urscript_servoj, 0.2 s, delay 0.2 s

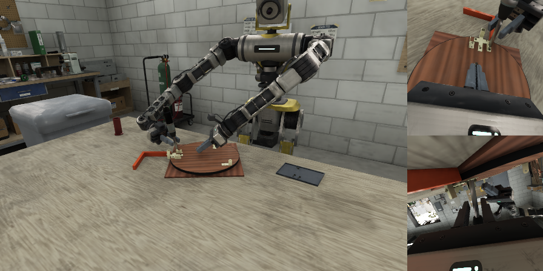R joints 47 39 -64 30 -26 85 -114, 512 -268 74, 19 96 -22, -97 22 9, 26. L joints 82 -2 -131 71 -11 -8 -67, 496 -151 52, 35 -70 -62, -90 -44 -1, 2. Torso joints 434. Base. Camera 1280 329 481, -80 -47 -37, -49 87 -4
servoj([0.8202, 0.6730, -1.1235, 0.5226, -0.4457, 1.4791, -1.9906]) # right
rq_move(196) # right
servoj([1.4246, -0.0331, -2.2938, 1.2324, -0.1873, -0.1397, -1.1750]) # left
rq_move(251) # left
set_torso([0.434])
set_base([0.000, 0.000, 0.0000])

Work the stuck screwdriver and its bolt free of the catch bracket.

servoj([0.7573, 0.7741, -1.1042, 0.7440, -0.4390, 1.2986, -1.9663]) # right
rq_move(163) # right
servoj([1.4258, -0.0331, -2.2944, 1.2345, -0.1867, -0.1413, -1.1749]) # left
rq_move(255) # left
